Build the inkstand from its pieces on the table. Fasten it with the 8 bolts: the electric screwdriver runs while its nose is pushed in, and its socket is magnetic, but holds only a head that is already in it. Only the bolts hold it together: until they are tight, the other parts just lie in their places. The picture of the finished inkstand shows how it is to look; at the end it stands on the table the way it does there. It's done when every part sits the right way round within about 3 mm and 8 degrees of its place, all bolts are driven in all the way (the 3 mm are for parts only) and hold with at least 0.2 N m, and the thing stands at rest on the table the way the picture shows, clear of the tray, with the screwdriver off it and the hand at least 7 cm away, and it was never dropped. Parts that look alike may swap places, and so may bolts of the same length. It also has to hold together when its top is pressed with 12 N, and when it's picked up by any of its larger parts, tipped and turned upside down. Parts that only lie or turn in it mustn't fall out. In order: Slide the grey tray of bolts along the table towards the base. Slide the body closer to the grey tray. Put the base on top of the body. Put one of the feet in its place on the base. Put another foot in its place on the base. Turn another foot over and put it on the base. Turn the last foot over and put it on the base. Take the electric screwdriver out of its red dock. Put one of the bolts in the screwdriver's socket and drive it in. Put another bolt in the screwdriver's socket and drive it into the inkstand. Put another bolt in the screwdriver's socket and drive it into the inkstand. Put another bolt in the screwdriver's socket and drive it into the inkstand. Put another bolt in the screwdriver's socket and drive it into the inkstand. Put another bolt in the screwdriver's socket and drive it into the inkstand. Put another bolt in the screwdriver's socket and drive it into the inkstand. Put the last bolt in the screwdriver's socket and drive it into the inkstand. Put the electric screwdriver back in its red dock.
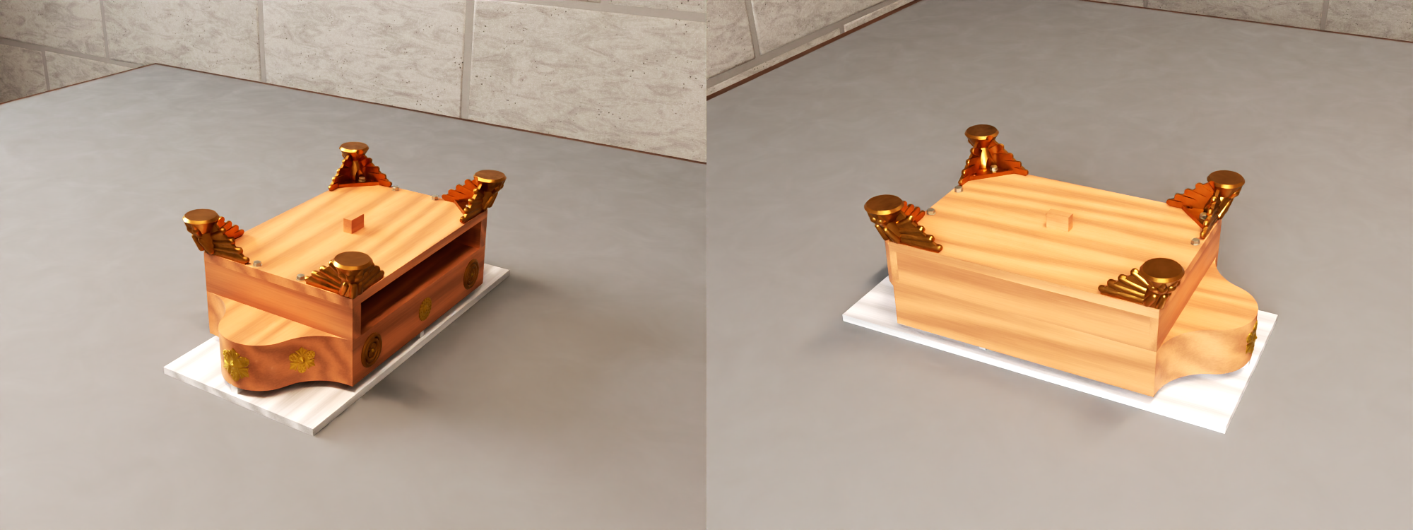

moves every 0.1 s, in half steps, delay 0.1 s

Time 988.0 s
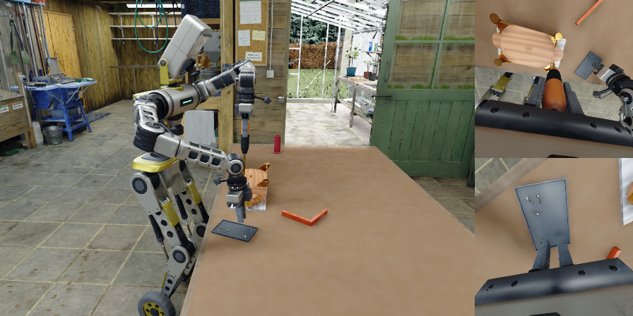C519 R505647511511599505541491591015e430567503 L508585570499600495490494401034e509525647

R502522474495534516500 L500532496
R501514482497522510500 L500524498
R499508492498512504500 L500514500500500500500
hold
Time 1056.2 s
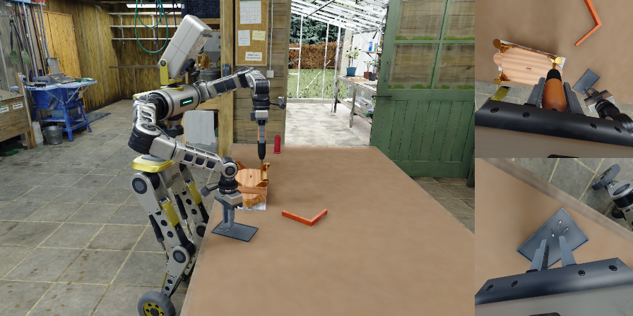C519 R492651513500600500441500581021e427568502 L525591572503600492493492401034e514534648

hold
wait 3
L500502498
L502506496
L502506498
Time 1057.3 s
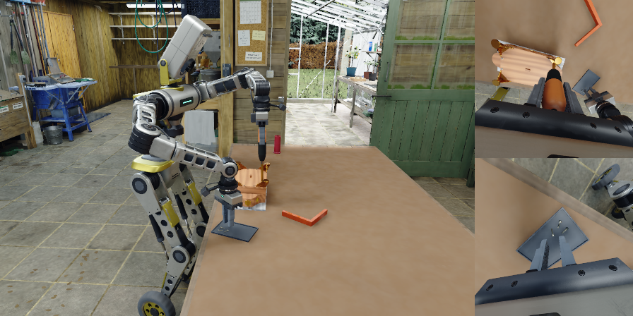C519 R492651513500600500441500581021e427568502 L526593572503600492493492401034e514535648

hold
hold
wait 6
L500504500
L500510500
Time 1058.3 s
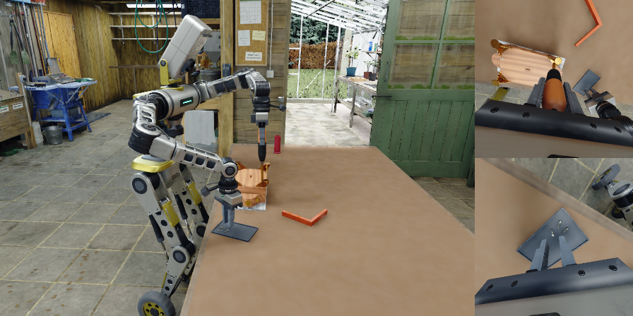C519 R492651513500600500441500581021e427568502 L526593572503600492493492401034e514535648

L500512500
L500512500
L500516498
L500516498
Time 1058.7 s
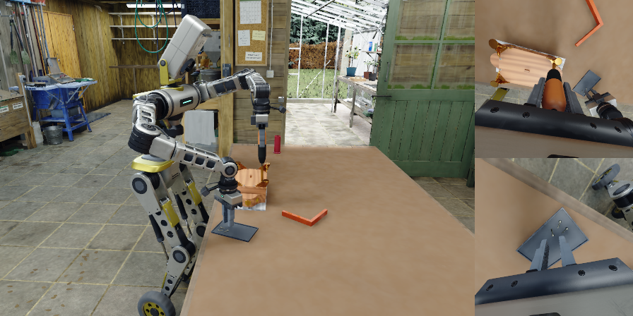C519 R492651513500600500441500581021e427568502 L525595572503600492493492401034e514536648

L500514498
L500516500
L500518500
hold
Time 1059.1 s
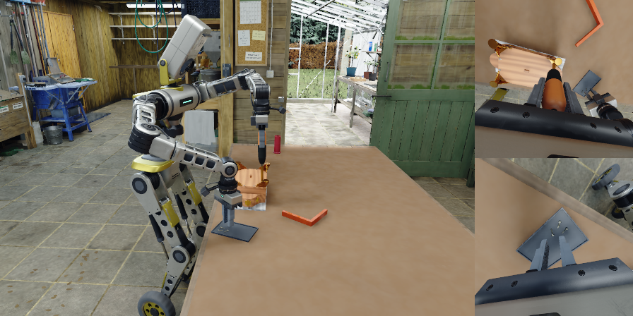C519 R492651513500600500441500581021e427568502 L525596572503600492493492401034e514536647

L502520498
hold
hold
L500520500
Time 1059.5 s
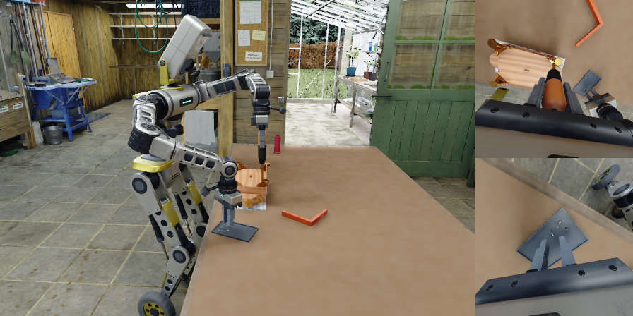C519 R492651513500600500441500581021e427568502 L526596572503600492493492401034e514537647

hold
hold
Le506518500
hold
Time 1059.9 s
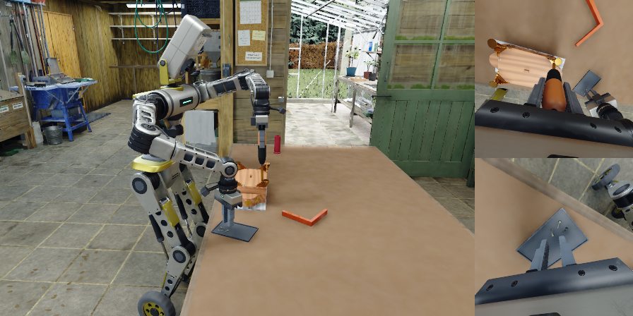C519 R492651513500600500441500581021e427568502 L525596572503600492493492401034e514537647

hold
L500520500
hold
hold
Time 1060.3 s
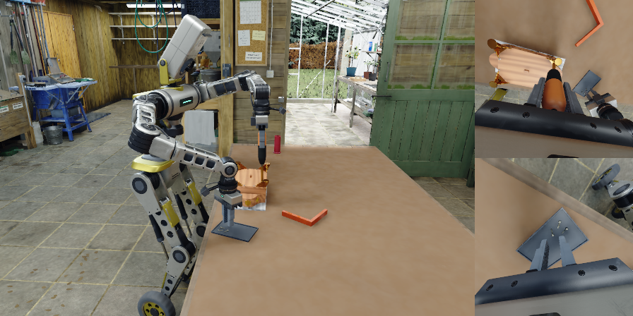C519 R492651513500600500441500581021e427568502 L525596572503600492493492401034e515538647

L502520498
hold
hold
L500520500
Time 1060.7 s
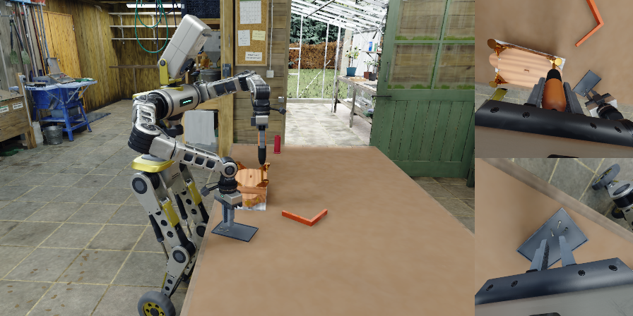C519 R492651513500600500441500581021e427568502 L526596572503600492493492401034e515538647

hold
hold
hold
hold
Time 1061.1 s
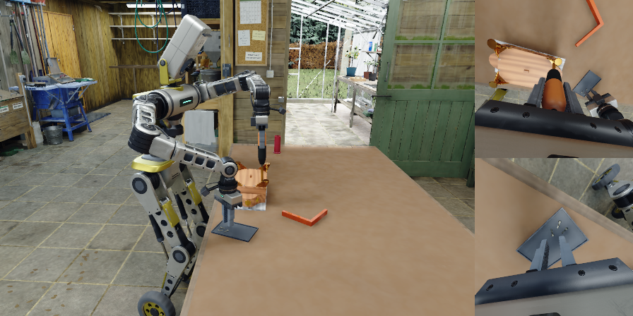C519 R492651513500600500441500581021e427568502 L525596572503600492493492401034e515538647

hold
hold
hold
L500520500
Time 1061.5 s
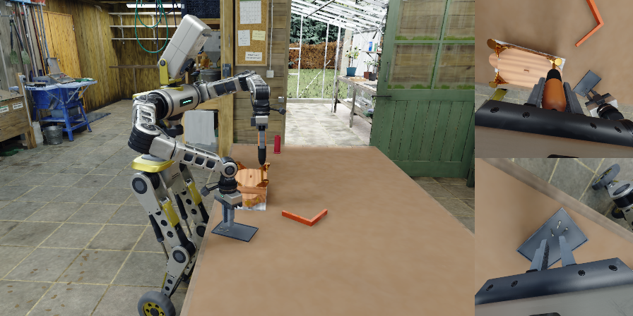C519 R492651513500600500441500581021e427568502 L525596572503600492493492401034e515538647

hold
hold
hold
L502520498
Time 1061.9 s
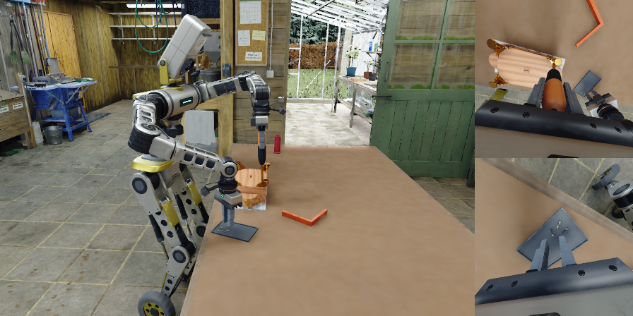C519 R492651513500600500441500581021e427568502 L525597572503600492493492401034e515538648

hold
R500510498
R498526494 L500520500
R498534494500500500494
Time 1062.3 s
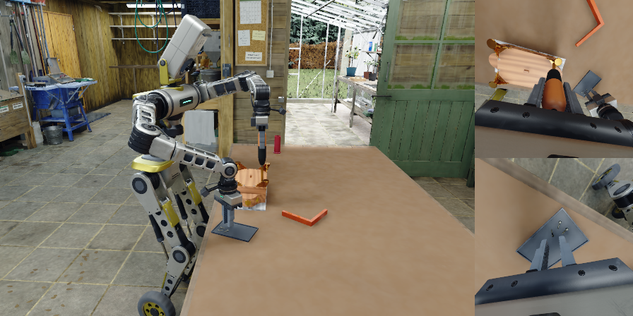C519 R492652513500600500441500581021e427568502 L526597572503600492493492401034e515538647

R500532496
R502522498
hold
R500504500 L500520498
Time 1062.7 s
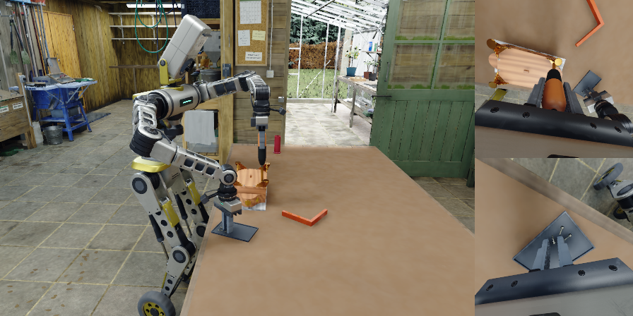C519 R491658513500600500441500581015e428571503 L526597572503600492493492401034e515538647

R500502500500500500484
hold
hold
L500520500
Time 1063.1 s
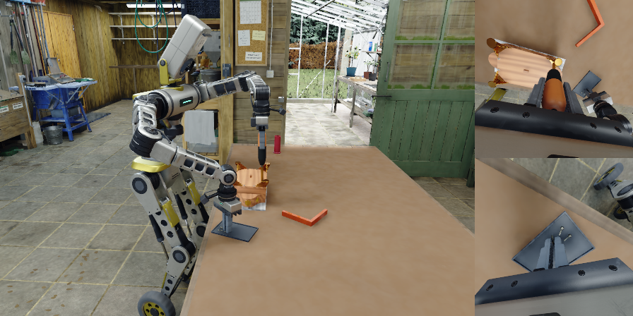C519 R491658513500600500441500581006e428571503 L525597571503600492493492401034e515538647

hold
hold
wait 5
R506502500
R514502499
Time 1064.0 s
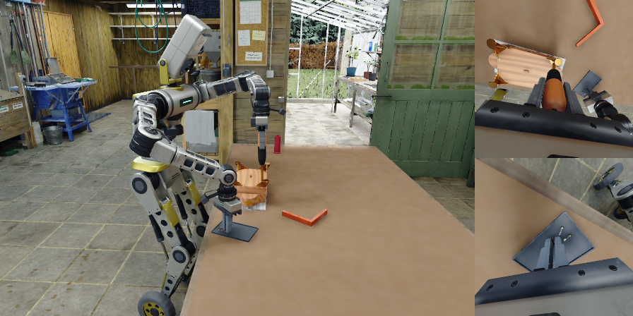C519 R492658513500600500442500581006e428571503 L525597572503600492493492401034e515538647

R518502499
R518502497
R512502499
R506502500500500502514
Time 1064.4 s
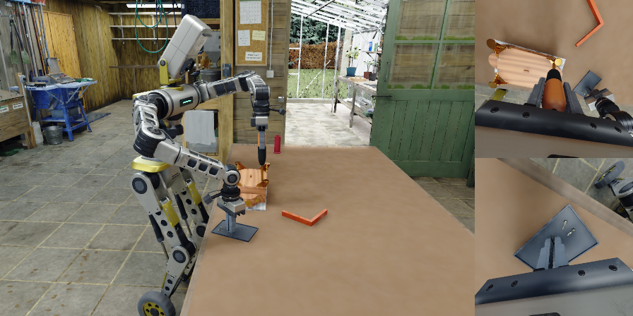C519 R495658512500600500441500581006e430571503 L525597572503600492493492401034e515538647

R502502500500500502512
hold
hold
hold
R502500498
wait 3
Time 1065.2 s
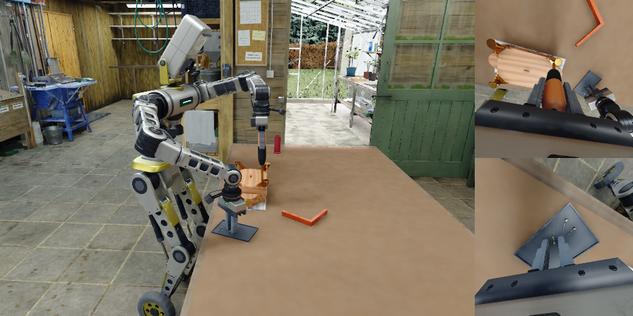C519 R495658512500600500441500581018e431571504 L525597572503600492493492401034e515538647

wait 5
R500500498
R496494496
R491488493
R487492491
R487498491
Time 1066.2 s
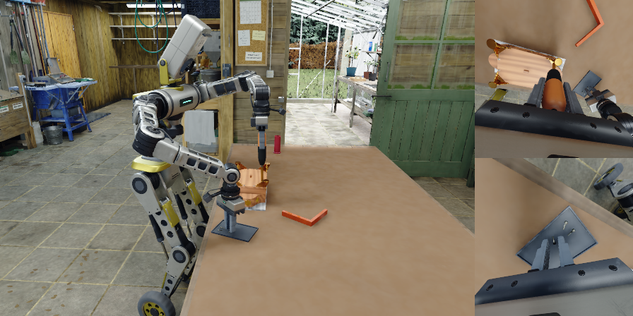C519 R493656511500600500441500581018e430571503 L525597572503600492493492401034e515538647

hold
hold
R502502498
hold
